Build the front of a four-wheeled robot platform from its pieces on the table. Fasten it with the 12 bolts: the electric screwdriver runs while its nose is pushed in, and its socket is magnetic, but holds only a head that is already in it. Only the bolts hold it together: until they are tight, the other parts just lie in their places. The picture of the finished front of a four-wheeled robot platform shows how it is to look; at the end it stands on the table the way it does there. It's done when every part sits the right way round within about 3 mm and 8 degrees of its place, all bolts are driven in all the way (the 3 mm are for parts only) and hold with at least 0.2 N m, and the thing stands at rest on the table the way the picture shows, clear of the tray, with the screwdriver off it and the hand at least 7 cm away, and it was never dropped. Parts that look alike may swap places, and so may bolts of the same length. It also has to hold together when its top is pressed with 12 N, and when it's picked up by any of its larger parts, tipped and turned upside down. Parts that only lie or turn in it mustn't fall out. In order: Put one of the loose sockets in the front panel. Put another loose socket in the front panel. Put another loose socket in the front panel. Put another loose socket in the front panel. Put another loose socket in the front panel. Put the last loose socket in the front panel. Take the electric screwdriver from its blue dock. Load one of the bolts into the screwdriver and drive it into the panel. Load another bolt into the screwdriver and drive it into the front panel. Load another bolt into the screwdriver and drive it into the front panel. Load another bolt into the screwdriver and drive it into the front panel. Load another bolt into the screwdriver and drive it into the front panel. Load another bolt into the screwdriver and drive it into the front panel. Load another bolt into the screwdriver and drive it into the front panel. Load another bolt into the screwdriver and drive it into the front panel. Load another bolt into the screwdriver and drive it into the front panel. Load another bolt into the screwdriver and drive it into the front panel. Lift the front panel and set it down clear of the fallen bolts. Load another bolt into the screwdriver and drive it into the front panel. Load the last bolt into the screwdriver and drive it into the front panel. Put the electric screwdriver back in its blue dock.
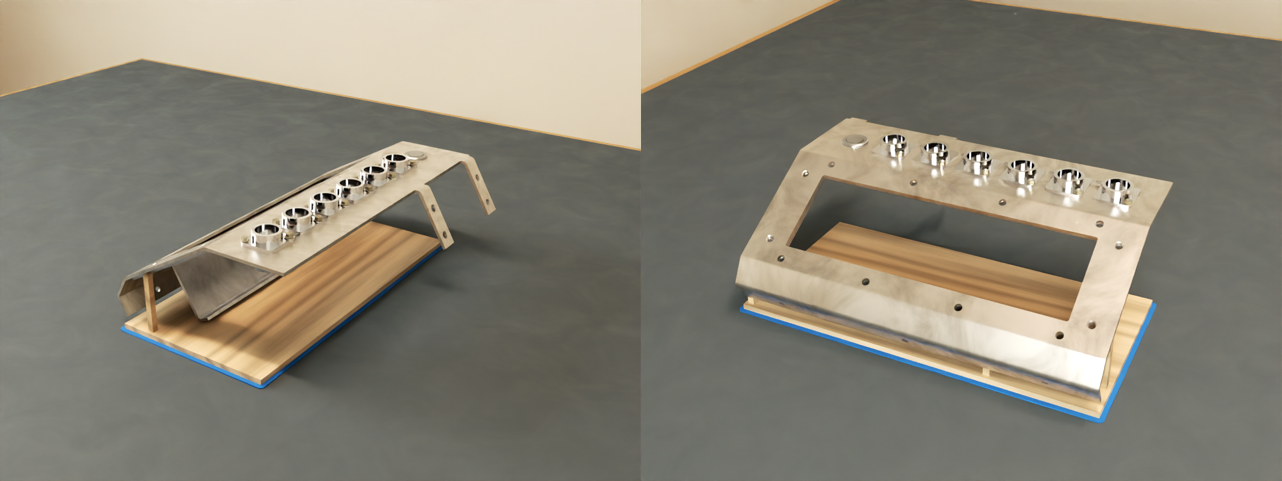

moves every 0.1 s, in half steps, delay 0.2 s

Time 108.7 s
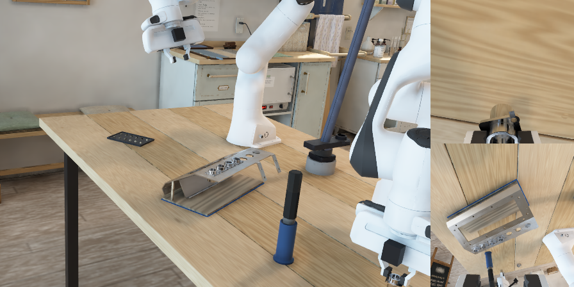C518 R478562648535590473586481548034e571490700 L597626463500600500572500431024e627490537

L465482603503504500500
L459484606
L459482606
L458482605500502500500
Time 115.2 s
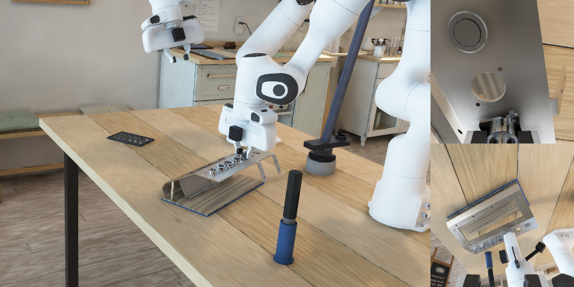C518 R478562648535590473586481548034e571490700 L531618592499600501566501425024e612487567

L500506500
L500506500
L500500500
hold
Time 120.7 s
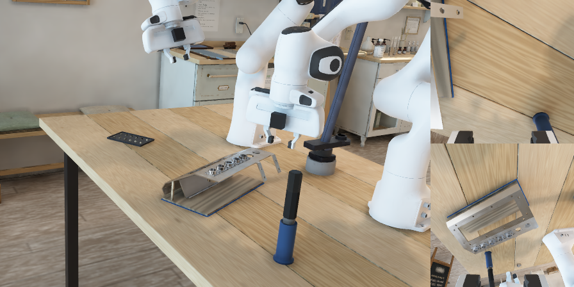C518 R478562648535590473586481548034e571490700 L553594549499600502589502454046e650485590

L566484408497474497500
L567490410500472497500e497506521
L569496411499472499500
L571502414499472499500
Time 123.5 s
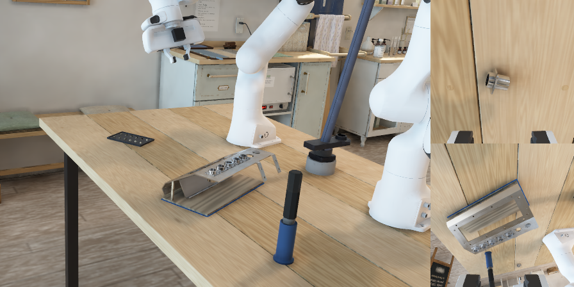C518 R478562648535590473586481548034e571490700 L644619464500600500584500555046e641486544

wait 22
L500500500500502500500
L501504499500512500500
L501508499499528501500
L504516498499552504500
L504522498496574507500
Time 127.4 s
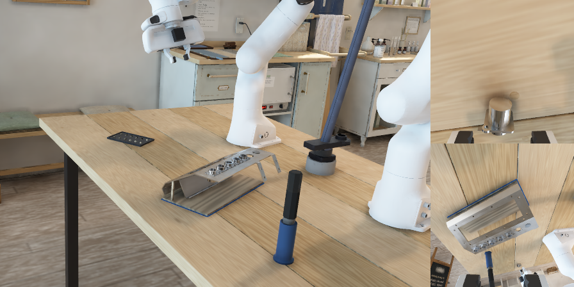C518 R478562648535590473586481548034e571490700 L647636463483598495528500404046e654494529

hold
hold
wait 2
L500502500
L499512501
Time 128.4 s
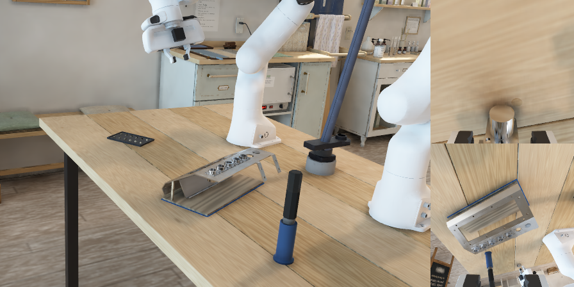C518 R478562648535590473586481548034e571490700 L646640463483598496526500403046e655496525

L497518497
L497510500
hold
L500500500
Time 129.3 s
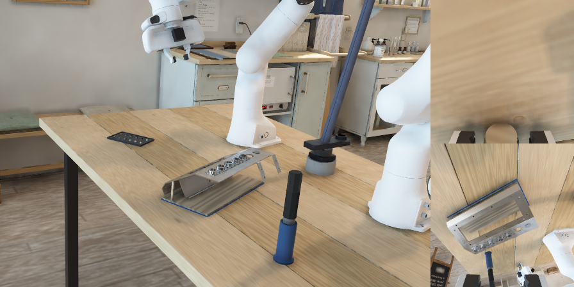C518 R478562648535590473586481548034e571490700 L645645463483599496526500403036e656499521

hold
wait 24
L500494500
R503500497499498499500 L500482500
R504502493497496500500 L499462501
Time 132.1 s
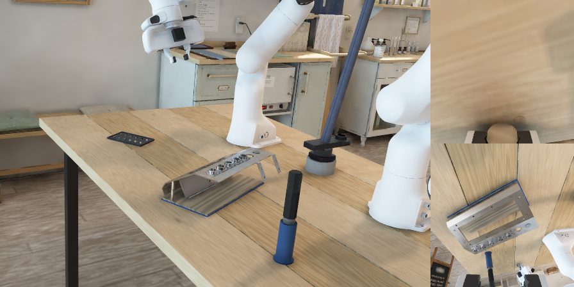C518 R478562648535590473586481548034e571490700 L645645463483599496526500403023e656499521

R507506487496494499500 L495434506501502501500
R509508484494492500500 L484416512503504500500
R512508478492488500500 L463414526506510500500
R517510470490486499500 L442424542508514500500
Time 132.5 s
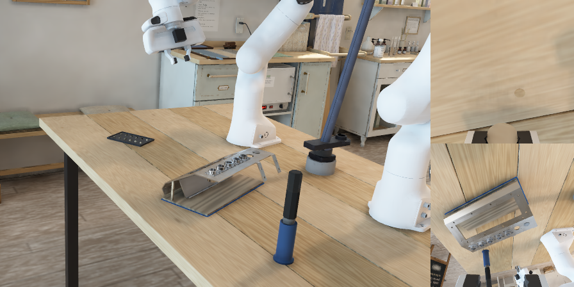C518 R479563646537589472584482551034e570489700 L644635464483598496525500403023e654494528

R520514467487484499500 L431432551510516498500
R521516462484482499500e489496503 L426436554511518500500
R521516460484480499500 L422436556511518500500
R521516460484482499500 L420438557511518500500
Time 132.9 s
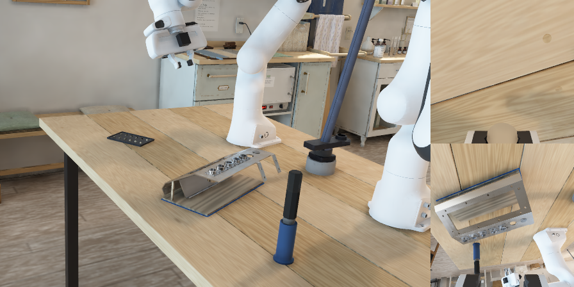C518 R484566639540586469576487563034e568488702 L630618474484599504514506401023e636484552

R522516461483482498500 L420442560513520501500
R525518461482480499500 L419446561513520504500e460508596
R522518461483482501500 L418448563511520502500
R522516461483482501500 L418452566511520502500
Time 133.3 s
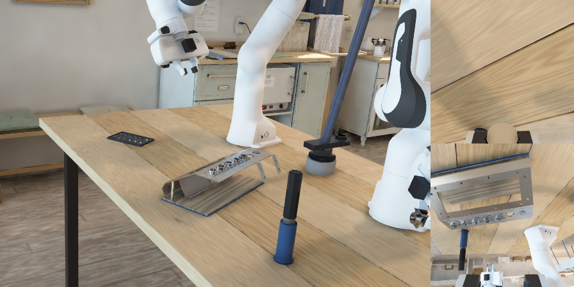C518 R488569631545582465568493573034e565487703 L616607485485598512502513401023e628483569

R520516461482482499500 L417456570513520504500
R521516460482482499500e474494498 L417458570514520505500e503516565
R522518461480484501500 L418460571514520505500
R524516459480484501500 L419462573514520505500
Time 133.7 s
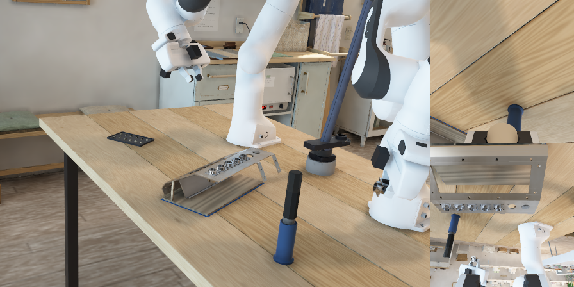C518 R492573623550578462556504582034e559485704 L598597499487597522488520403023e623486587

R524516459480484501500 L420468575514520505500e516510536
R524516459482484502500 L420474575514520505500
R525516461482484502500 L418476577513520507500
R524516462479484502500 L418478580513520507500e517502511
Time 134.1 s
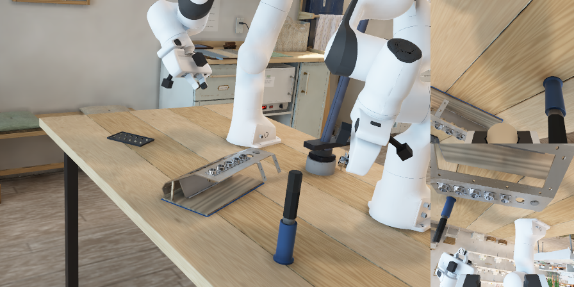C518 R498576614555572458545516588034e553484704 L582590514488594532474528408023e626489598

R524518459479486502500 L418484580514520508500
R524518459480486501500 L418490580514520508500e508494488
R522516458480486501500 L418496583514520508500
R521516460480486504500 L420498584514518508500e501492479
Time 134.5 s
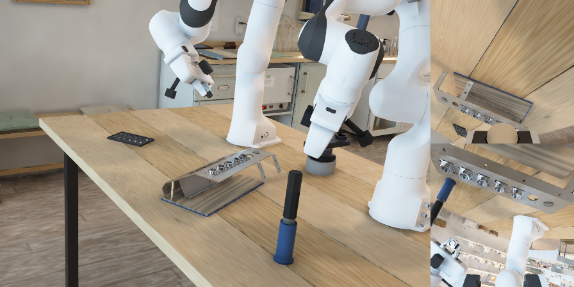C518 R503580606559567455534530589034e545484703 L565587531490590542460535415023e629489601

R522518458479486505500 L423502587516518509500
R524518459479486502500 L426504587515518511500
R521518462479488502500 L427510588515518511500e490488461
R520514464480490504500 L427514588515518511500
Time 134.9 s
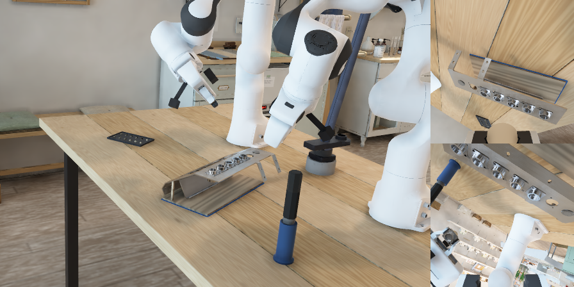C518 R508584597563561452523544587034e534484702 L548587548492585552447540426023e630487596

R519512468483490504500 L429520589515516511500
R514510473486492501500 L433524590515516511500
R512508478489494500500 L437528586512516511500
R508506486492496500500 L445524572510512509500
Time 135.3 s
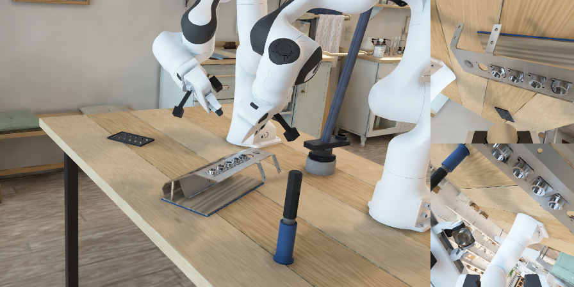C518 R512586589566556450515555582034e523487700 L533591567494579561435543437023e626485585

R507504490494498500500 L461516551509508508500
R503502494496500502500 L476510529506504505500
R503500497 L488504513
R501500499500500500500
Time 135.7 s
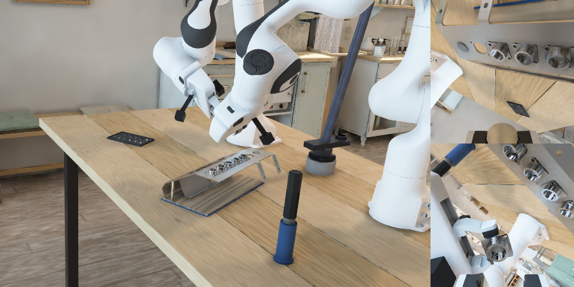C518 R514588586567553449513560579034e518488699 L524595580495575566428543446023e620484566

hold
hold
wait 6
R501504499
R510508495
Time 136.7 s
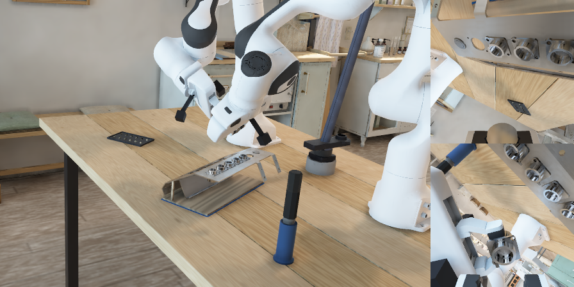C518 R514588586567553448513560579034e518489699 L523595581494574567427543446023e619485563

R518514489
R525518485499498499500
R525518485e473512491
R521512489500500500500
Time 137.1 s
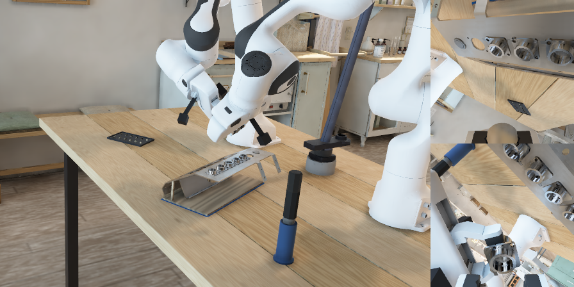C518 R516590585567553449512560579034e516489698 L523595581494574567427543446023e619485563

R512506492
R507504495
hold
R500500500
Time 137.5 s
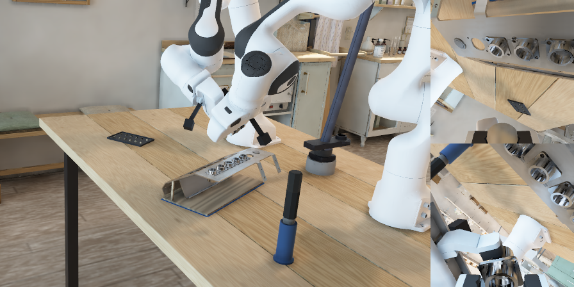C518 R520592582568553449512560579034e512491696 L523595581494574567427543446023e619485563

hold
hold
R497498500
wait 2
R499500501
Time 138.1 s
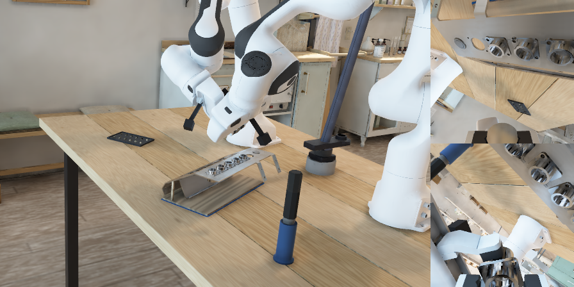C518 R520592582568553449512561579034e512491696 L523595581494574567427543446023e619485563

hold
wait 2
R501500499
R501502499
R501502499
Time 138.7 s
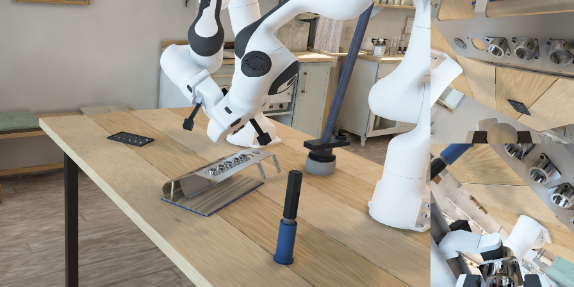C518 R520592583568553449512561579034e512491696 L523595581494574567427543446023e619485563

hold
hold
hold
hold
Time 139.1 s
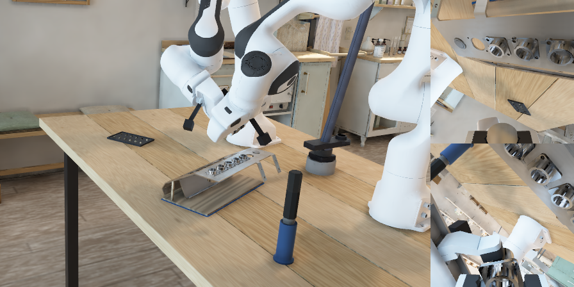C518 R520592582568553449512560579034e512491696 L523595581494574567427543446023e619485563

R500500500500500500466
hold
hold
hold
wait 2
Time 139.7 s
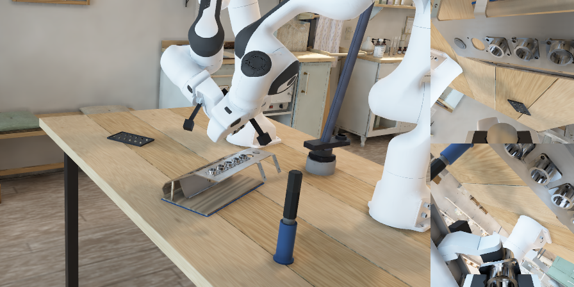C518 R520592582568553449512560579024e512491696 L523595581494574567427543446023e619485563

hold
hold
hold
hold
hold
L500500500500500500520
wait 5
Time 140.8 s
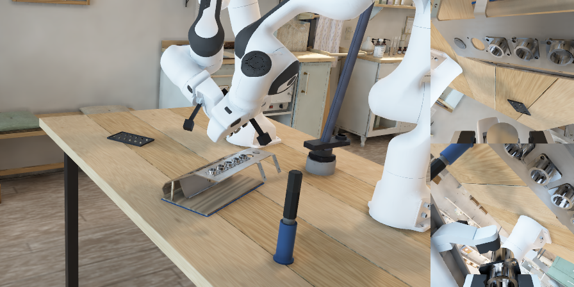C518 R520592582568553449512560579024e512491696 L523595581494574567427543446043e619485563

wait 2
L500498500
L500490492
R499498501 L502480480
R495494506500500503500 L510466460
R492492514502498510500 L519456441497500500500e518496566
R507504525508490529500 L535460424493500499500
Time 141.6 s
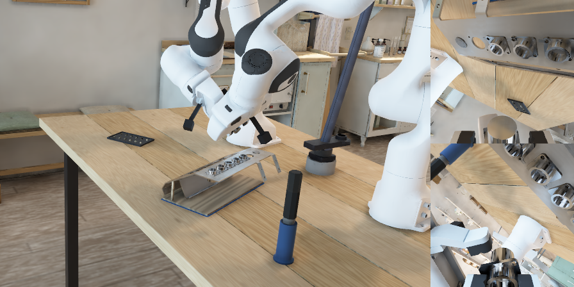C518 R520592582568553449512560579024e512491696 L523593579494574567427543446043e620484566

R525522534514480553500 L550476416489500498492
R545532539520472570500 L561486410486500498500
R548536542523468575500 L563488411483502498500e512506546
R547532541525464570500 L559490416484502496500
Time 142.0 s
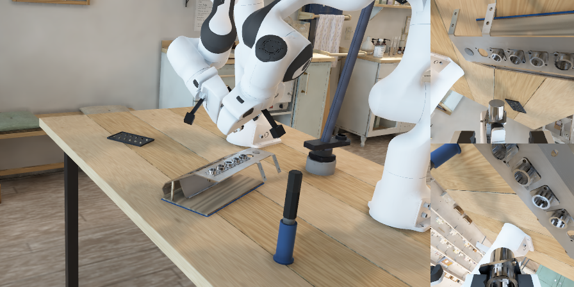C518 R522595588556573459489555583024e528486697 L532586562494578562428540443040e625484582

R544530538527466563500 L553494421487500496500
R541532532528466555500 L556496421486500498500e502504515
R535542530528468550500 L562496415486500498500
R524546525523476537500 L567494410484500496500e499504513
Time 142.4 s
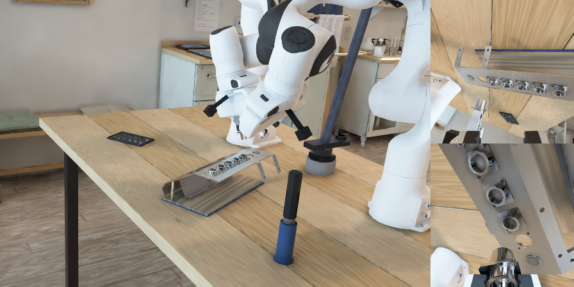C518 R531601596525595483452528583024e537485698 L542584546495584555428535440035e626485587

R512540511511486518500 L567492404483500498500
R501526501 L563490408483500498500
L563492414486500498500e494500495
L554492427487500496500
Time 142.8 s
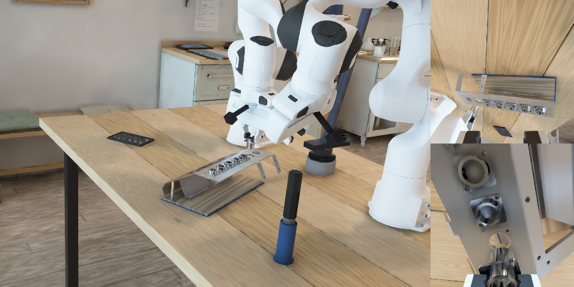C518 R536610601499600500434499575024e530487693 L557582525496590544428528436035e627486589

L539494449490500496500
L520498472
L508500488497500500500
hold
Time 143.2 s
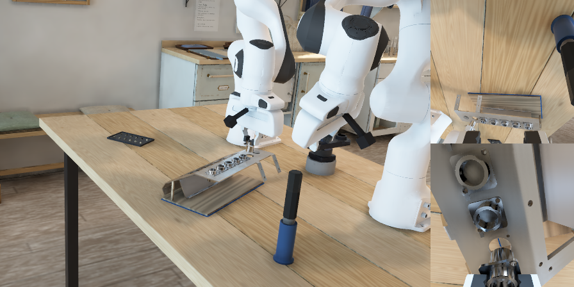C518 R536611601500600500434500575024e530487693 L567580513497593537428524434035e626485588

hold
hold
hold
hold
hold
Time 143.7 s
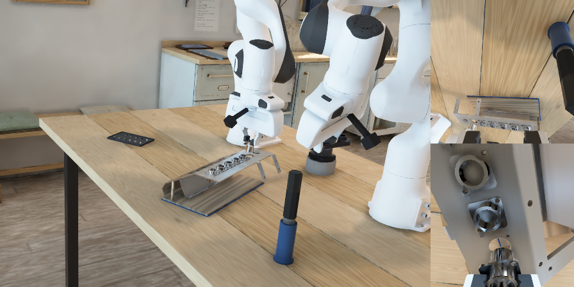C518 R536611601500600500434500575024e530487693 L568580511497593536428523434035e626485588

hold
R500502500503500497500
R501508499508500491500e485508486
R501512499512502487500
R504514498514502485500
R501510499509500490500
